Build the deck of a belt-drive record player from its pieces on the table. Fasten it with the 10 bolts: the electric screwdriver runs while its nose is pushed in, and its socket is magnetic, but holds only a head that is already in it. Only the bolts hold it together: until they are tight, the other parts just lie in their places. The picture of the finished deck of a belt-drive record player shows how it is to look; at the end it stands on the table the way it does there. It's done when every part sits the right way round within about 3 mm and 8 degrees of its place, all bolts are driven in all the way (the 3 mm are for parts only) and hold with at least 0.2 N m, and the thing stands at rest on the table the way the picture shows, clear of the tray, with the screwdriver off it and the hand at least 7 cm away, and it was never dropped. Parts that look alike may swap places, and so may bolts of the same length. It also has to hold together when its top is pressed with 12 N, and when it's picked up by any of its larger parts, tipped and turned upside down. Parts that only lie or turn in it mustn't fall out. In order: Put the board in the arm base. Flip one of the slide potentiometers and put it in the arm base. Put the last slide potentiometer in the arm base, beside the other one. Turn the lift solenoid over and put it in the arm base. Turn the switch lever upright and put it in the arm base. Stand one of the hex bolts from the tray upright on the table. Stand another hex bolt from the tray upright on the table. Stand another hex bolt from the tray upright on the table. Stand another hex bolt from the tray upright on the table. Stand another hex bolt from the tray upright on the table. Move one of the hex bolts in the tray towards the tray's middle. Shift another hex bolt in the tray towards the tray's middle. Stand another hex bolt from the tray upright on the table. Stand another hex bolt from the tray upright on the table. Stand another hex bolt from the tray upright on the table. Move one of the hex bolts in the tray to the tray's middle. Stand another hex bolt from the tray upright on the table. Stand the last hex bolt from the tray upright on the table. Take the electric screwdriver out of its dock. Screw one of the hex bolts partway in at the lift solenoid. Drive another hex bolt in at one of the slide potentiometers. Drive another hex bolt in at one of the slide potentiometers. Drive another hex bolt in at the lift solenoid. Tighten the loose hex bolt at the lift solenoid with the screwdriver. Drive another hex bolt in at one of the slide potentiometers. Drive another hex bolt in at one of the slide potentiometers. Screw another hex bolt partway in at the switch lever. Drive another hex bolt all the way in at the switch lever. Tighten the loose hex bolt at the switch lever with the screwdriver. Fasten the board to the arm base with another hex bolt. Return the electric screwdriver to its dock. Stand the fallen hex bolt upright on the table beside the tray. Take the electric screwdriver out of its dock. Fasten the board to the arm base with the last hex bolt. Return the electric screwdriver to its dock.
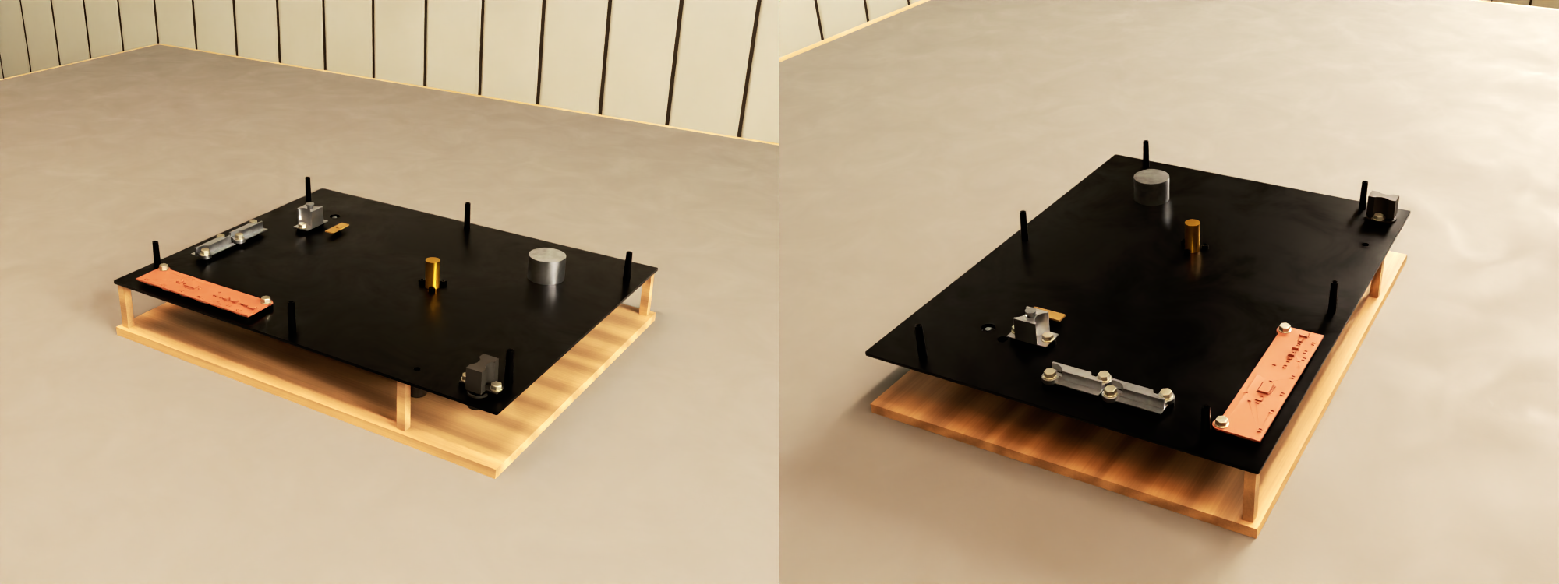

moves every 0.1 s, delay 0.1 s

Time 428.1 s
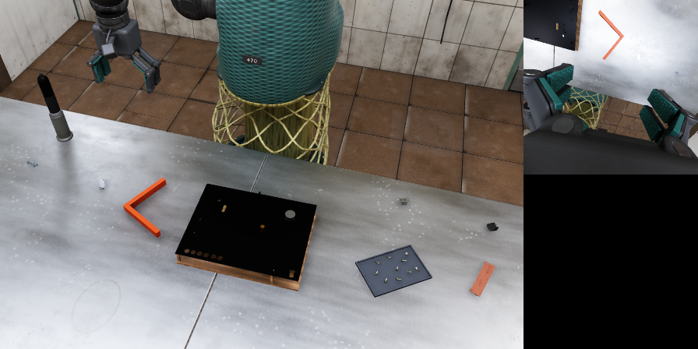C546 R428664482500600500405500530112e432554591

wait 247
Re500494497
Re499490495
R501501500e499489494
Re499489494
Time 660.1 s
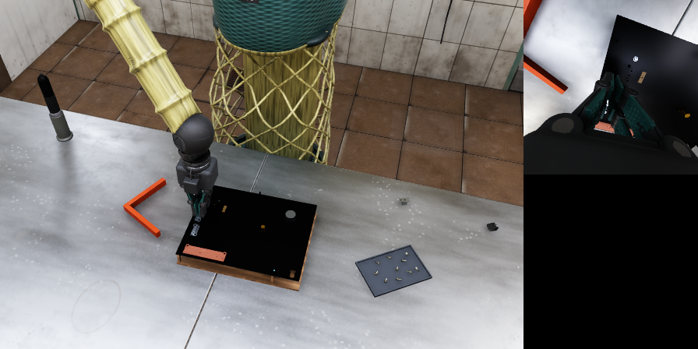C546 R466728446498600500597502474004e411583507

hold
hold
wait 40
R500500501500500499500
R499502502499500496500
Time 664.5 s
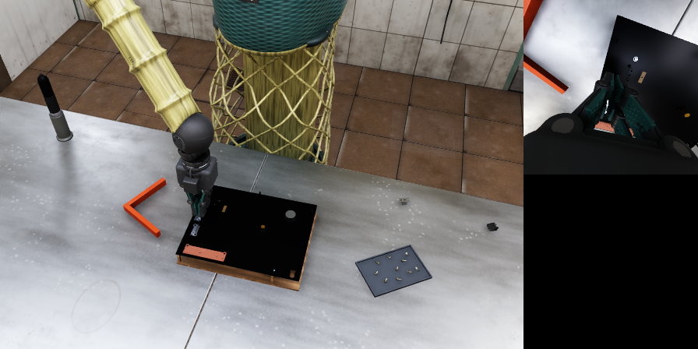C546 R466727446498600500597502474004e411583507

R498504502499500494500
R498504502499500493500
R499504501499500494500
R500503500
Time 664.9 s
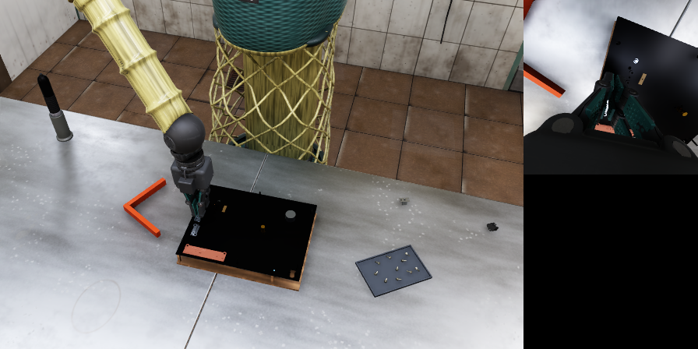C546 R465729447506600499596494474004e405585508

R501502500
R501502500
hold
R500501500
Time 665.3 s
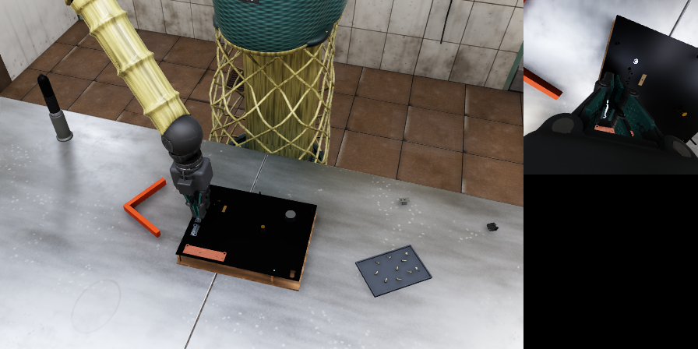C546 R466730447508600499596492474004e403587509

R500501500
R500502500
hold
R500501500
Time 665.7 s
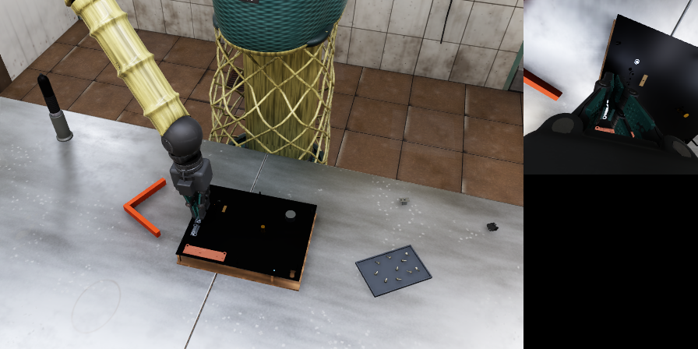C546 R465731447508600498596492474004e403587508

R500500500
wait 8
R501500500
hold
R501501499
hold
hold
hold
R501502500
hold
R502502500500500499500
hold
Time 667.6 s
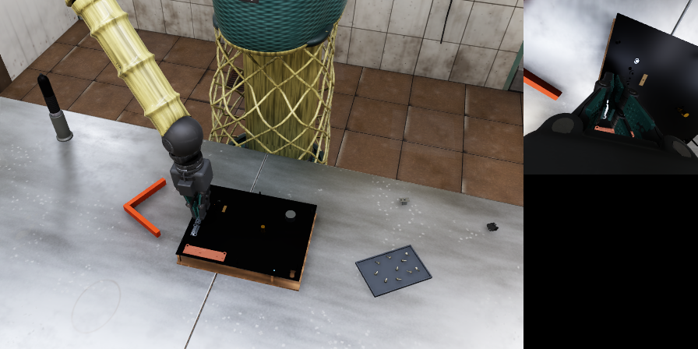C546 R466731446508600498596492474004e403587508

R502502500
R503502500
hold
R502501499
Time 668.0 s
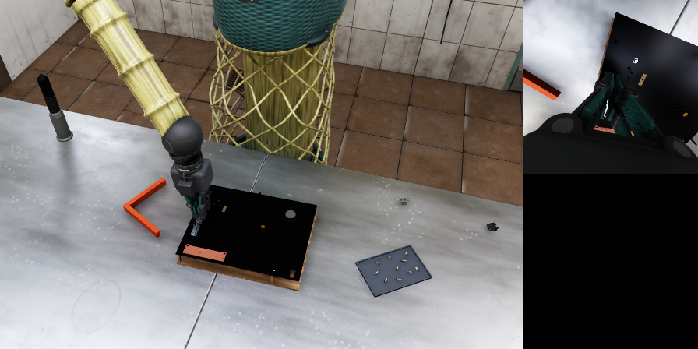C546 R466731446508600498596492474004e403588508

R500500500
hold
hold
hold
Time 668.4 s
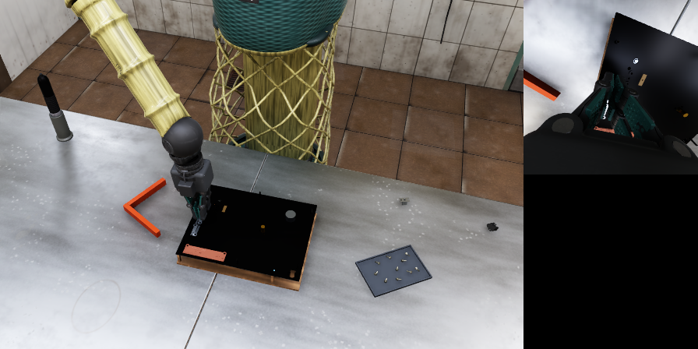C546 R466731446509600498596491474004e403588508

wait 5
R501500500500500501500
R501500500500499503500
R501500500501499504500
R501500500501500505500
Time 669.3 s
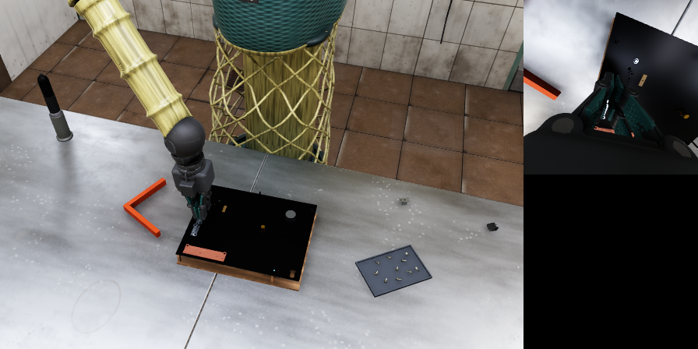C546 R466731446506600499597494475004e405587508

R501500499501500505500
R501500499501500505500
R500500499501500504500
hold
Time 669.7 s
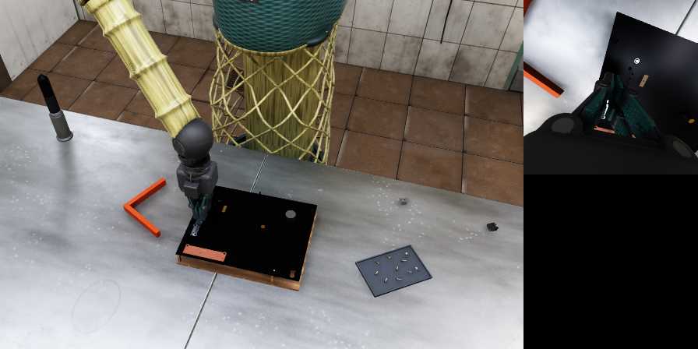C546 R466731446499600500597502475004e411585506

R499500499
hold
hold
hold
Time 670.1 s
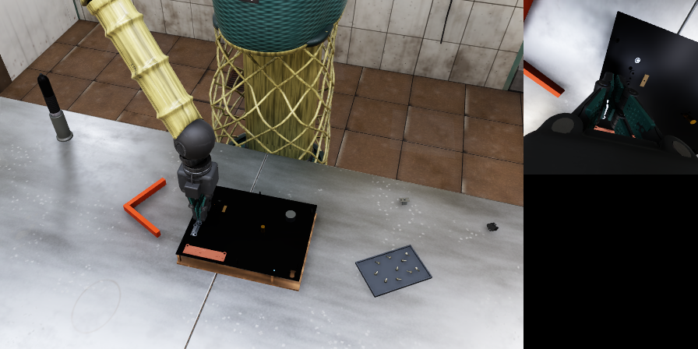C546 R466731446498600501597502475004e412585505

hold
R500501499
hold
R500500500
hold
hold
hold
R500500499
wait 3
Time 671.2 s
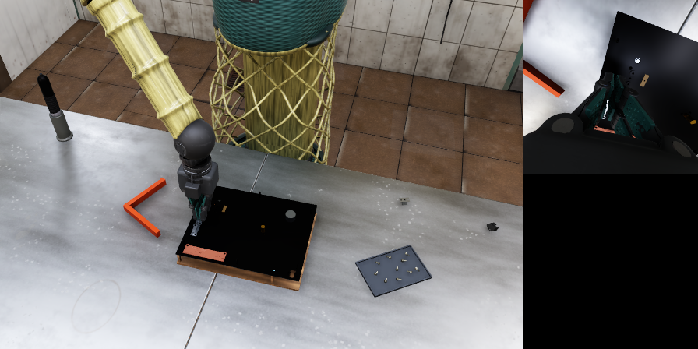C546 R466731446498600501597502475004e412585505

hold
hold
hold
R500500499500500500514
R499500499500500500507
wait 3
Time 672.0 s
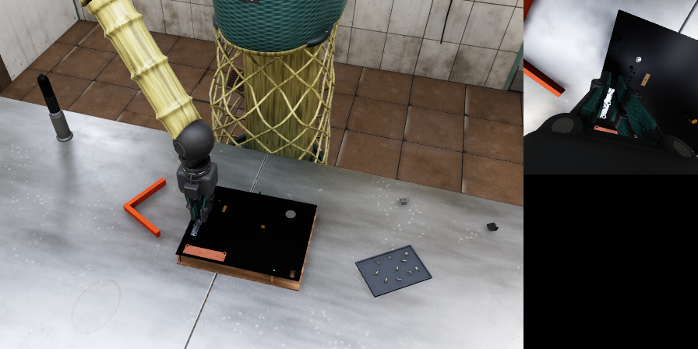C546 R466731445498600501597502475013e412585505

R501498500
R501494500
R500490500
R500486500500500500527
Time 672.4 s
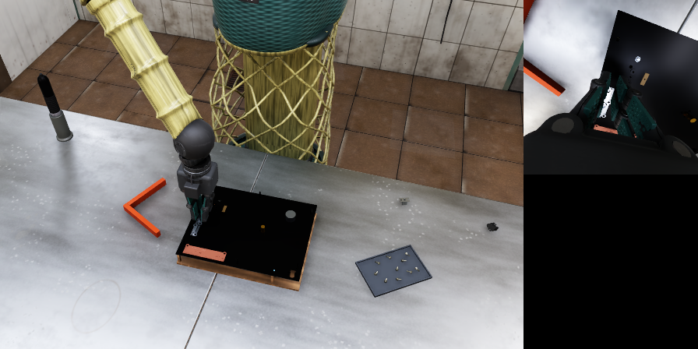C546 R466730445498600501597502475013e412585506

R500486500
R500489500
R500494500
hold
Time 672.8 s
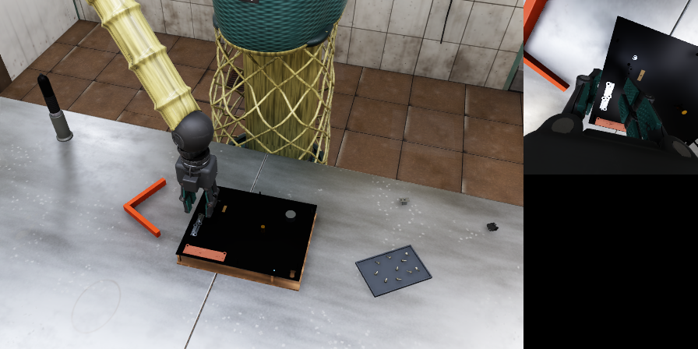C546 R466725445498600501597502475040e411581507

hold
hold
hold
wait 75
R500492500
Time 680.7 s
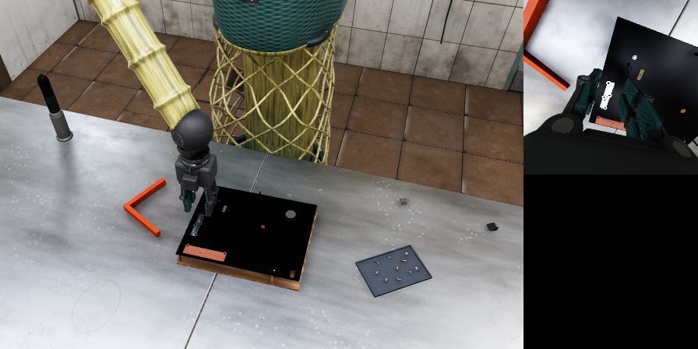C546 R466725445498600501597502475040e411581508

R500478500
R501474500
R501485501
hold
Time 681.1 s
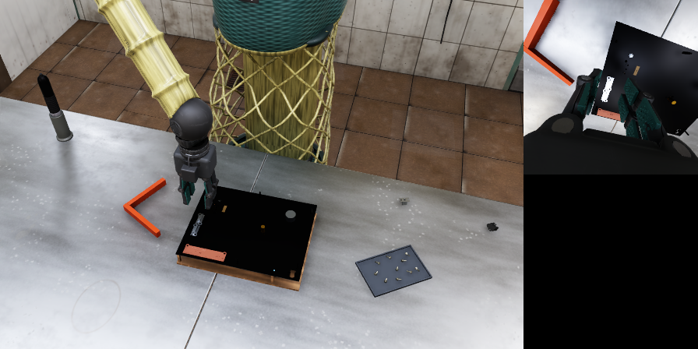C546 R466717446498600501597502475040e410576510

hold
hold
hold
hold
